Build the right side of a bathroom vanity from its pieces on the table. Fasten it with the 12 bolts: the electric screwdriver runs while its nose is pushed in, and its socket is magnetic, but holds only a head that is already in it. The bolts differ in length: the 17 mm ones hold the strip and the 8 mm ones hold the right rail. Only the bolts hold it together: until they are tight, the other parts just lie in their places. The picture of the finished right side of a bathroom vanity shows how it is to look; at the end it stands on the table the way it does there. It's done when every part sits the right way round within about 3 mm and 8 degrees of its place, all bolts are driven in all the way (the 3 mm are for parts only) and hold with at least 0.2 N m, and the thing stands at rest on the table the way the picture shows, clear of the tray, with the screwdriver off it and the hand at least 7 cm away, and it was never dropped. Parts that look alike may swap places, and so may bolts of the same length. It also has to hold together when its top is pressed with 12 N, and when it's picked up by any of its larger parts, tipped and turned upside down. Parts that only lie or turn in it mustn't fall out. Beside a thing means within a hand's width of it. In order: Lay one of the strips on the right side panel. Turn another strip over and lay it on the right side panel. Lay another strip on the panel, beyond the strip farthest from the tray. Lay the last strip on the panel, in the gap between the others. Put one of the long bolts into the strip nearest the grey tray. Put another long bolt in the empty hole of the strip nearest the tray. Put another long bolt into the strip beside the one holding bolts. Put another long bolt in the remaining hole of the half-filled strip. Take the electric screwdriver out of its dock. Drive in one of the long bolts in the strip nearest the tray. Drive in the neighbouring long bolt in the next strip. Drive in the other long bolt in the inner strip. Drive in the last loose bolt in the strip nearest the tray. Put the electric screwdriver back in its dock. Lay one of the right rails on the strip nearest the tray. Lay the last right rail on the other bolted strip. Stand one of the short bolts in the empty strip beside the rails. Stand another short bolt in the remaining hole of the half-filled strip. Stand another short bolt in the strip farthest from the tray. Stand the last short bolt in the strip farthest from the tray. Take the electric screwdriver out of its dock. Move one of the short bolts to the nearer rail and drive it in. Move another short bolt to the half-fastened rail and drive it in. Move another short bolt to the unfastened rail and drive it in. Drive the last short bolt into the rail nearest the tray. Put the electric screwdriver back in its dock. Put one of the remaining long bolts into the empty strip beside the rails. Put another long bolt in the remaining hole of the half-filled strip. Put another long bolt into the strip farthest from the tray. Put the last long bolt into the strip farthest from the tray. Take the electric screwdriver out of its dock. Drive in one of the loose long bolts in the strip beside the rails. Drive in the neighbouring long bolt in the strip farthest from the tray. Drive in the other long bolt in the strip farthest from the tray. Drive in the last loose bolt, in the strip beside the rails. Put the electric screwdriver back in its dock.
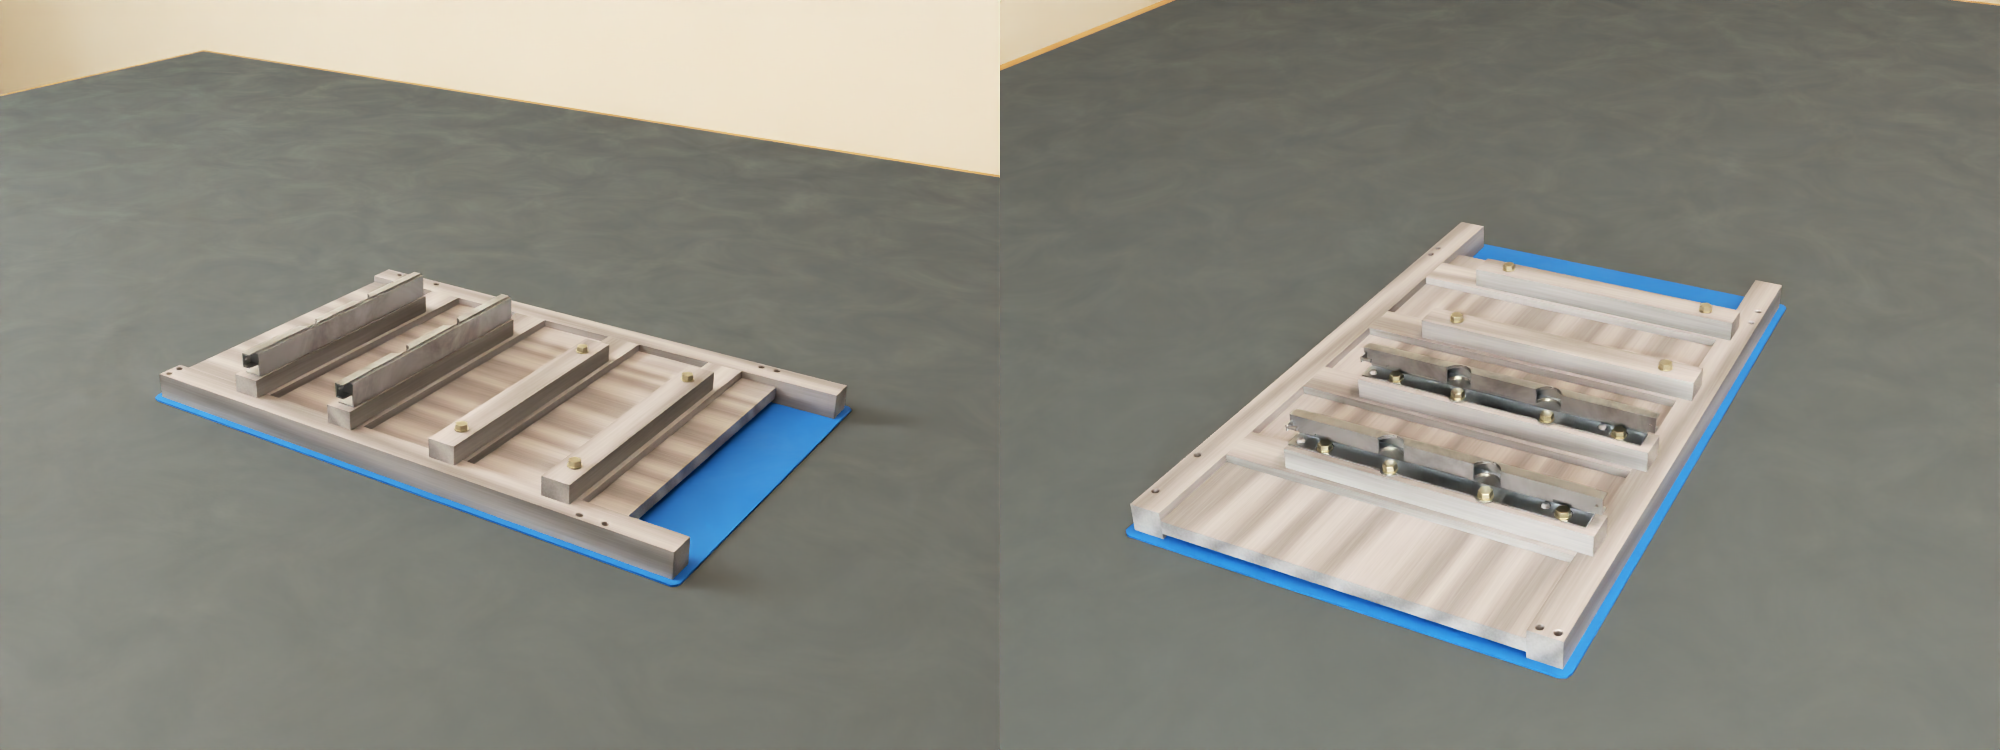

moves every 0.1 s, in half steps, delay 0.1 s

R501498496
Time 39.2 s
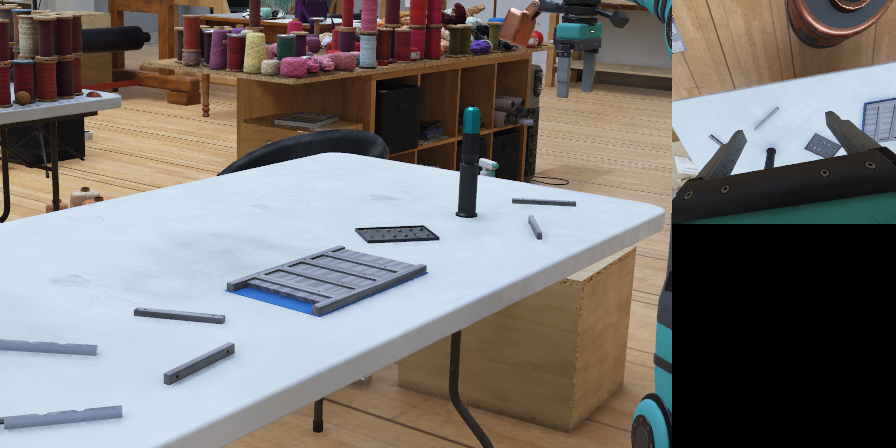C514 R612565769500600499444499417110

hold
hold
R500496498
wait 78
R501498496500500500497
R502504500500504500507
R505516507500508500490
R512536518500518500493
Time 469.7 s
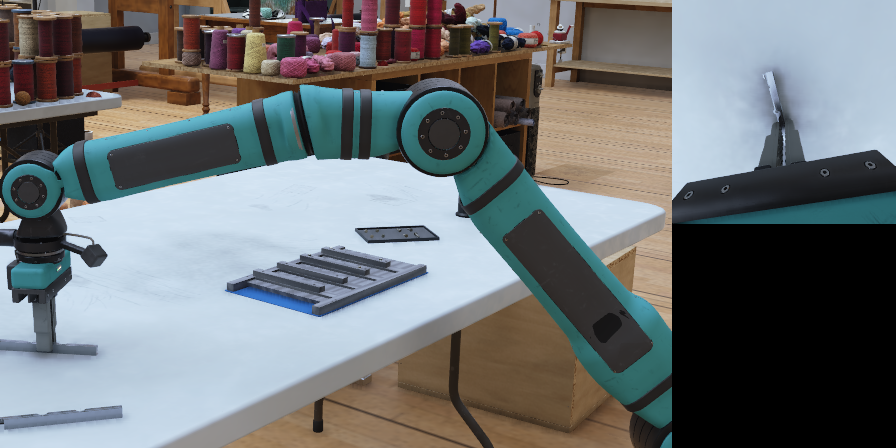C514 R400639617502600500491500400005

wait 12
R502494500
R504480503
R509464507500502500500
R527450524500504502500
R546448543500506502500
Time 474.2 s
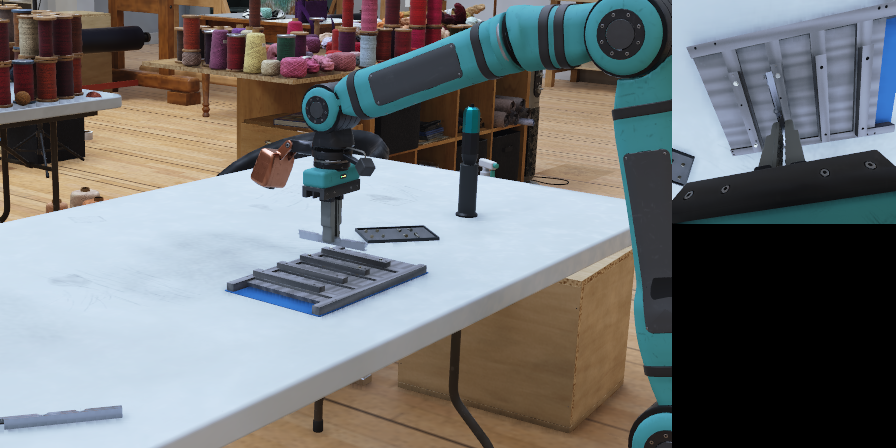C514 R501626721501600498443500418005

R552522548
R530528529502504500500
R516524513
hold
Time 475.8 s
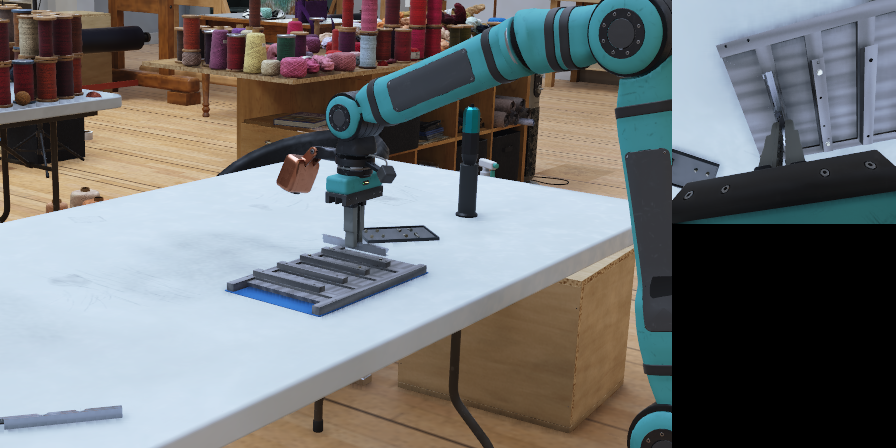C514 R510630729501600499440500420005

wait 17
R502500498
R502502498
R502506498
R502508498
R502508498
R502506498
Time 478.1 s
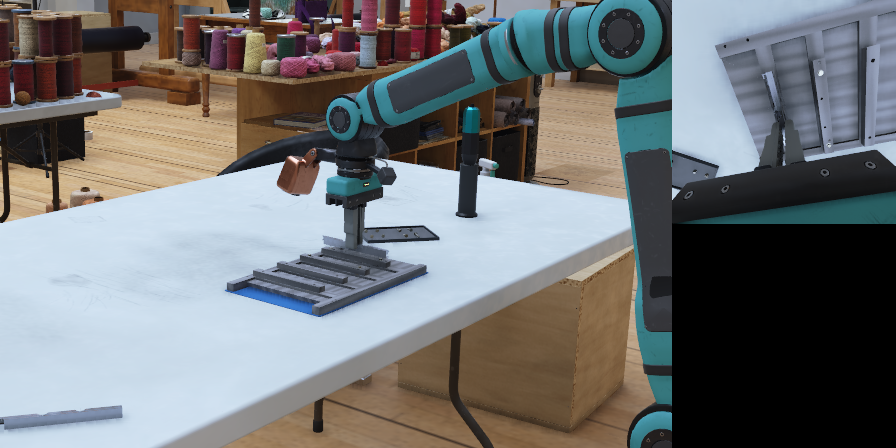C514 R510631729501600499440500420005

R502504498
R502504498
R502504498
R502504498
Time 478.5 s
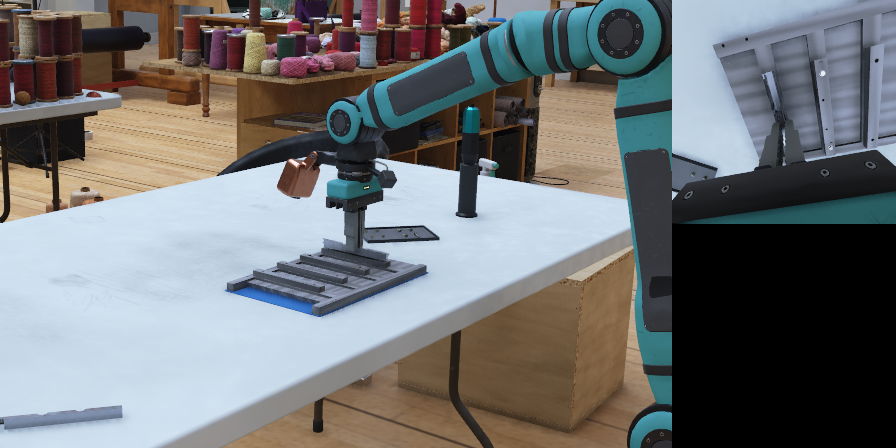C514 R510633729501600499440500420005

hold
hold
R500498498
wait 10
R502498498
R503500496
hold
hold
R500500498
R500500500
hold
hold
hold
R500500498
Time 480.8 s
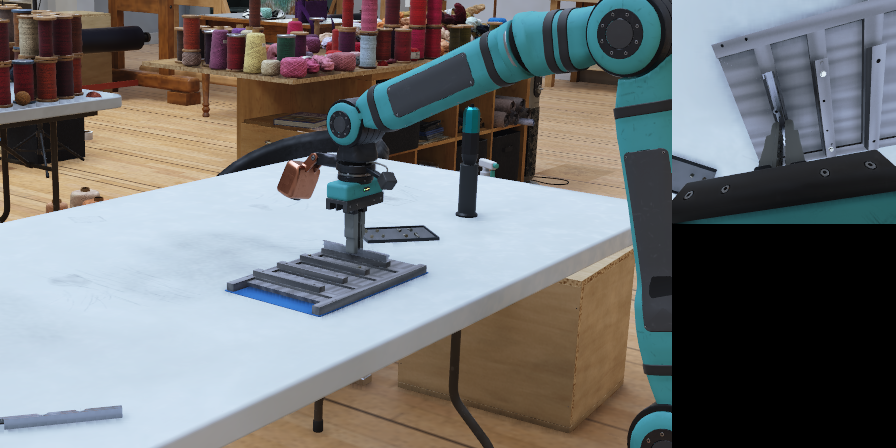C514 R510633729501600499440500420005

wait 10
R502500498500500500521
hold
hold
hold
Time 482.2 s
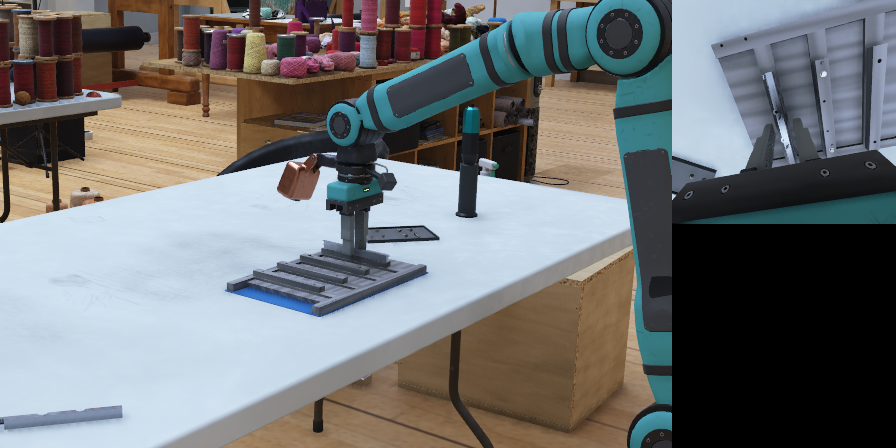C514 R510633729501600499440500420026

R500492498
R500482498
R500472498
R500464498
R500464498
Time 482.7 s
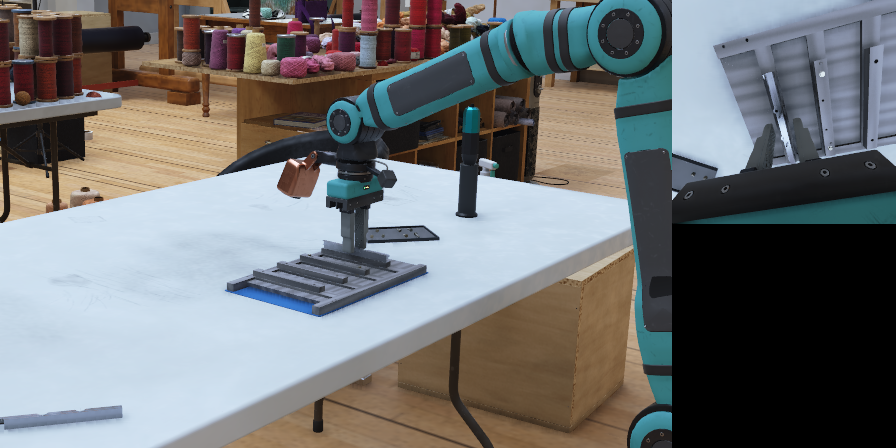C514 R510632729501600499440500420026

R500470500
R500480500
R500488500
hold
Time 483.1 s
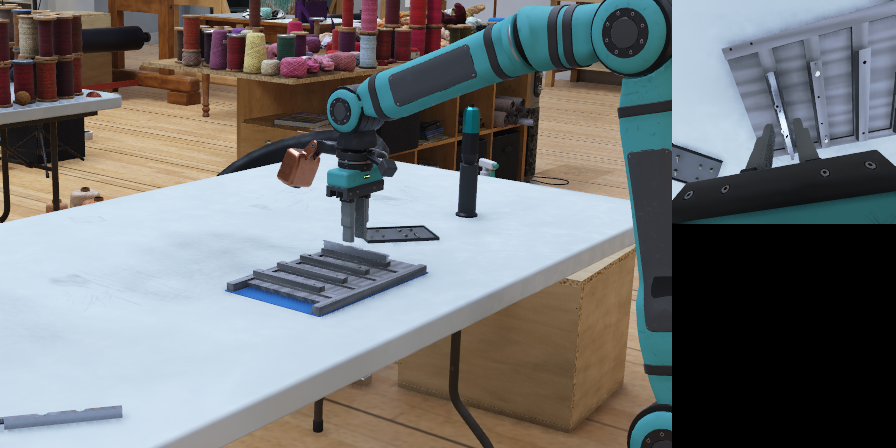C514 R510627729501600499440500420026

R502496498
hold
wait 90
R499492496
R497476492
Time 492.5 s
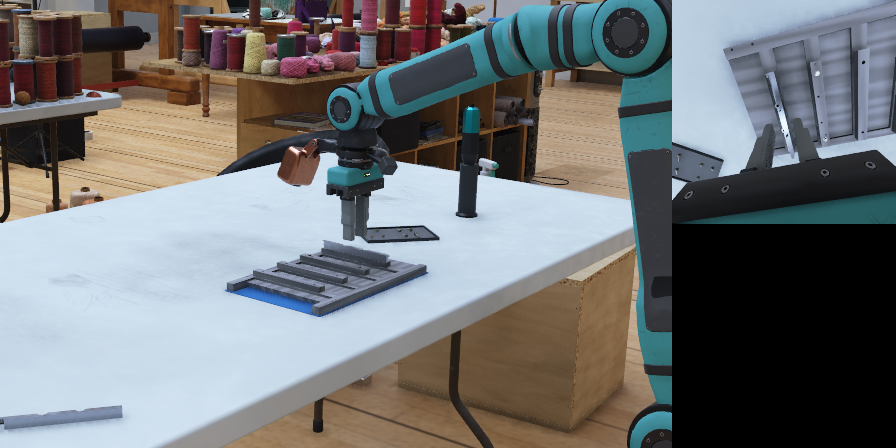C514 R510627729501600499440500420026

R487466478500496500500
R470468453500492500500
R454478427500486500500
R439488404500482500500
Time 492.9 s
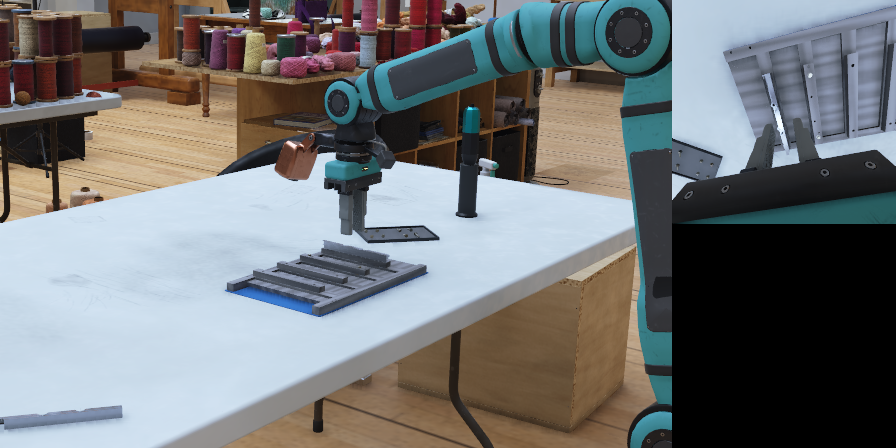C514 R508623726501600499441500419026

R431496391500480500500
R426502382500478500500
R423504379500478500504
R423504377498478502500
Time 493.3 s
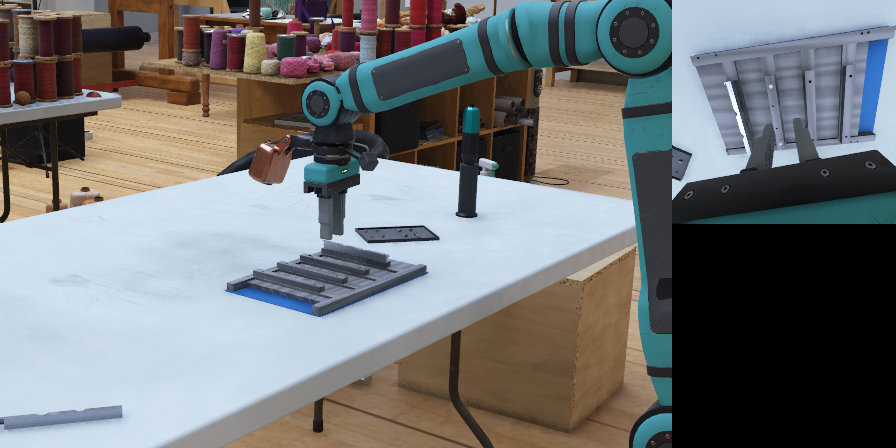C514 R498622711502600500449501414026

R423504379498478502500
R423504379498478502497
R423502379500478502500
R421502379500478502500
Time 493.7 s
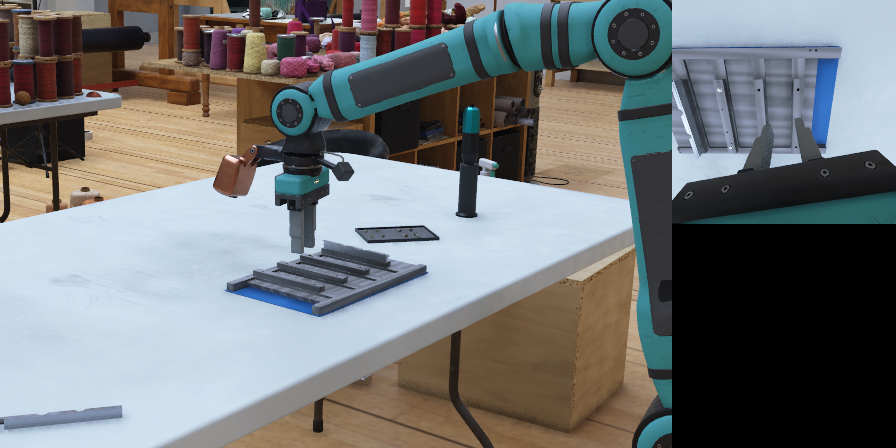C514 R486623692502600500460500408029

R421500377500478502500
R423502377498478500500
R425502378498478500500
R425502380498478500500
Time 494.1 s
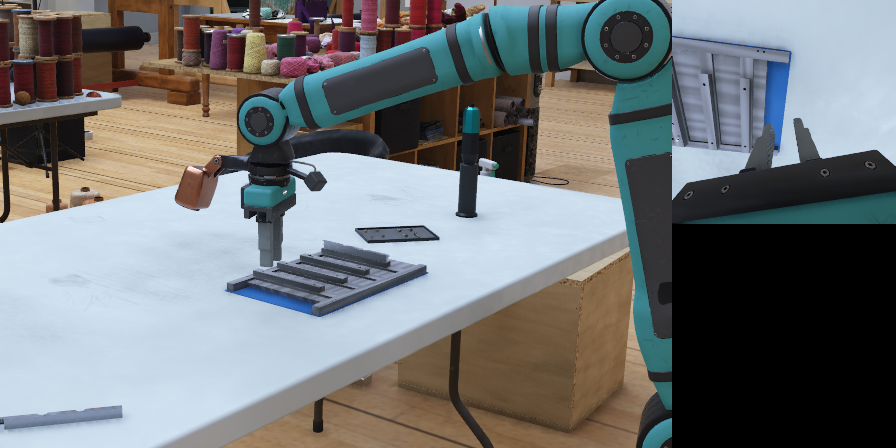C514 R474624673502600500472501404027

R424500382498478502505
R424502382498478502500
R422504381500478502497
R423504379500478502500
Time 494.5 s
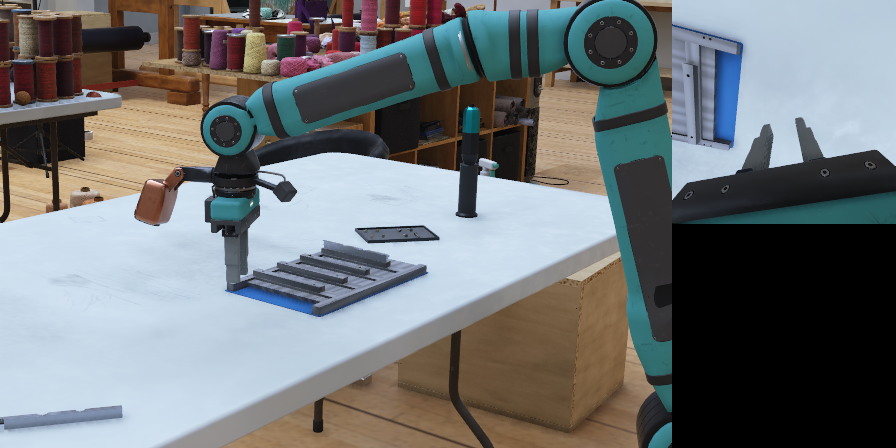C514 R462624654502600500483500401032

R421504379500478500500
R423504379498478500500
R420504381498478500500
R420502381498478502500
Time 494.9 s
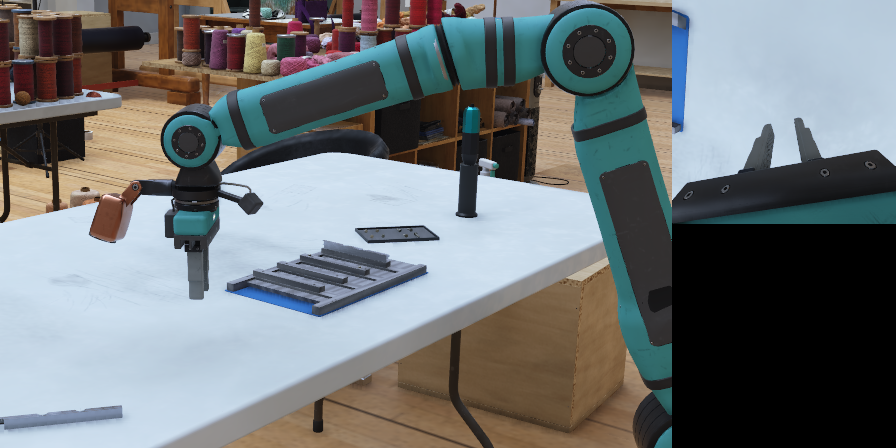C514 R450625636502600501495501400029

R422502381498478502504
R422502381498478502500
R424502382500478502500
R422502381500478502500
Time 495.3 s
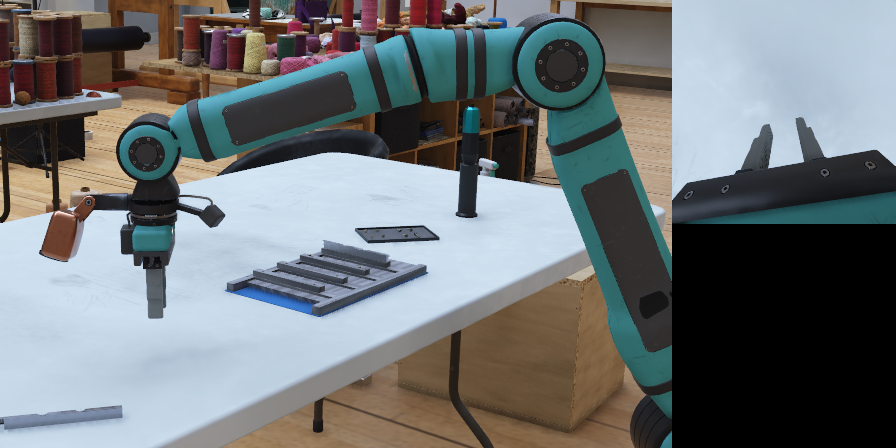C514 R438626617502600500508500400033

R423502379500478502500
R425502380498478500500
R428504386498478500503
R434510397498480500500
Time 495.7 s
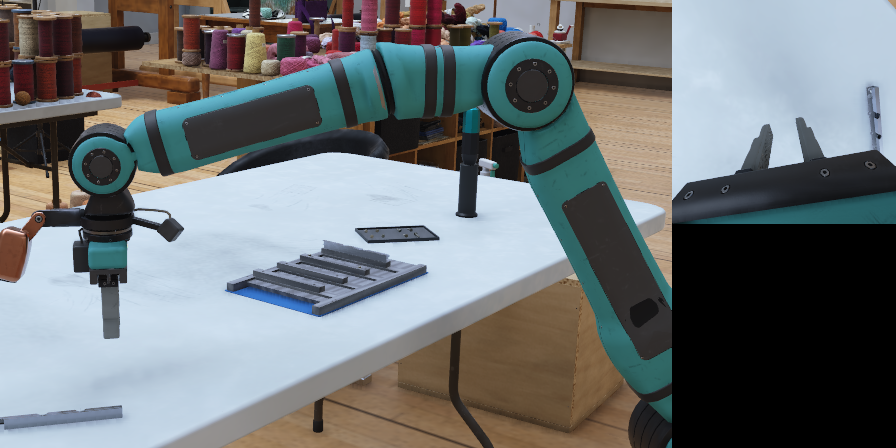C514 R425627598501600501520501402033

R447516417498484502496
R466526444
R482528469500494502500
hold
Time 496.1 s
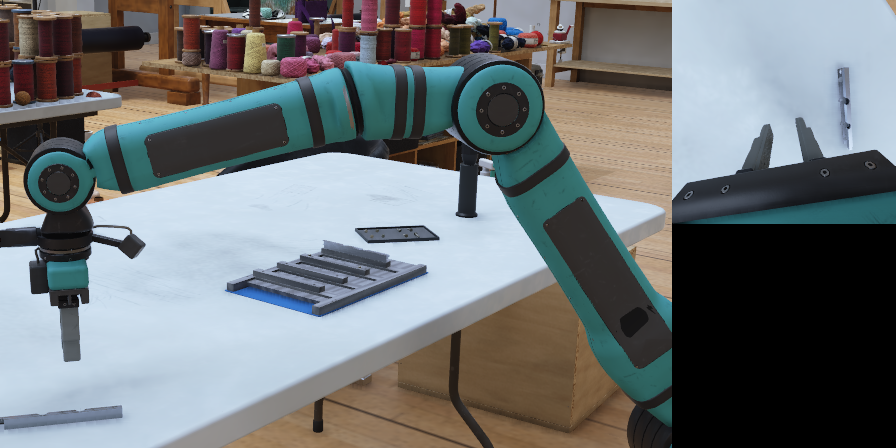C514 R416629584502600500529500404032

hold
hold
R502498500
hold
hold
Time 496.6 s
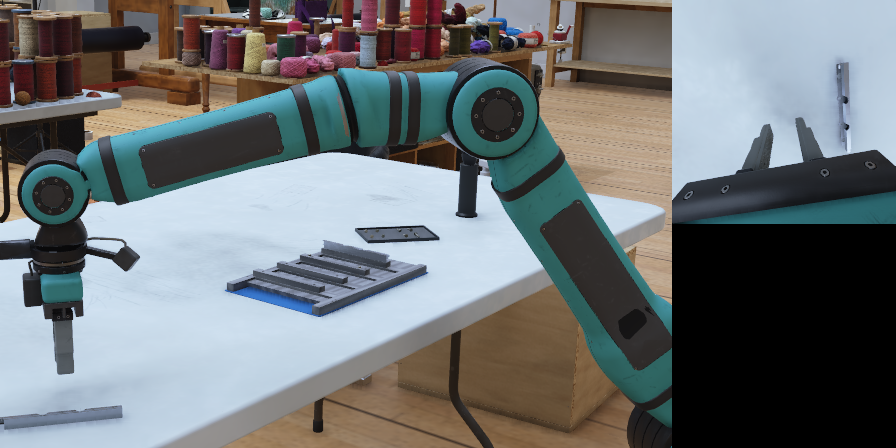C514 R415632582501600501530500405032

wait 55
R505498495500500500503
R507498481
R509500463500500500493
R512500443
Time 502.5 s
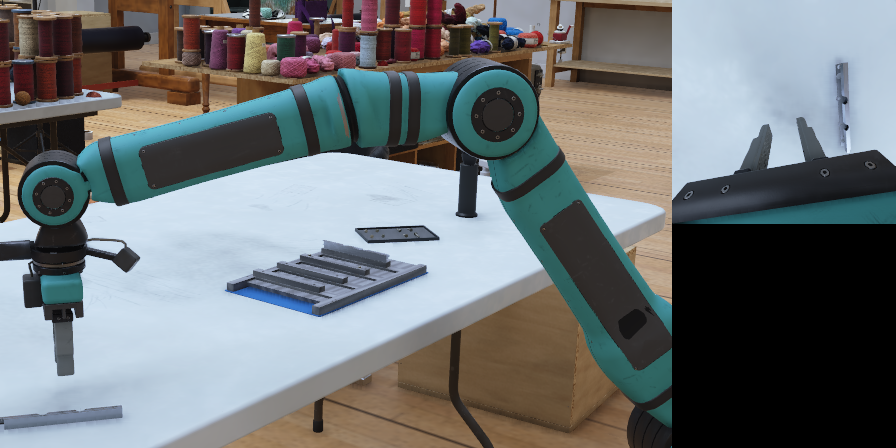C514 R415632582501600501530500405035

R516502430
R518502420
R518504418500498500496
R516506417
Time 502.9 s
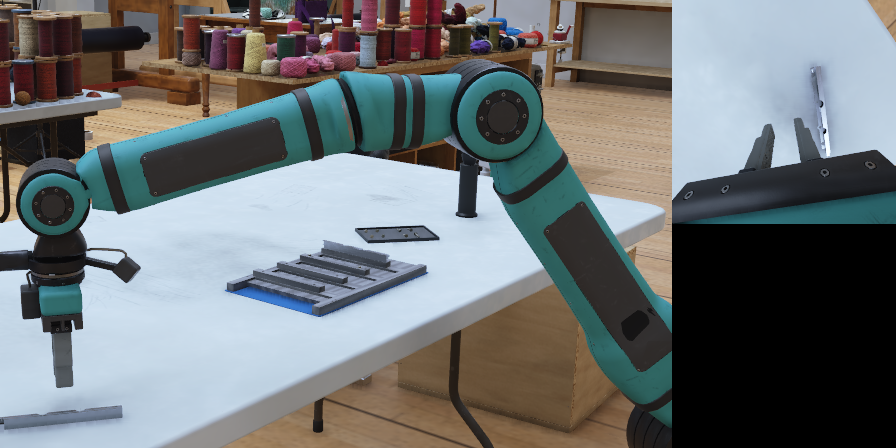C514 R417633572501600501530500405028

R514514431
R511522451
R506526473
R504526488
